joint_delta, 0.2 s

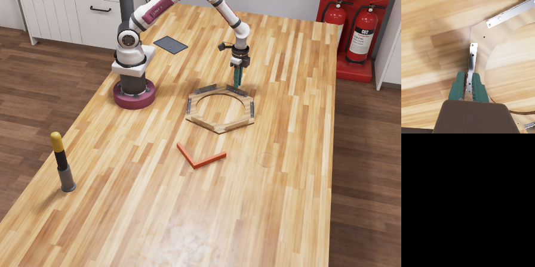R joints -20 43 98 -12 45 28, 403 142 50, 1 0 -100, -33 -94 0, 12. Camera 603 -1361 1107, -17 73 -66, 97 25 2

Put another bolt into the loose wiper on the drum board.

R488488516501495506500
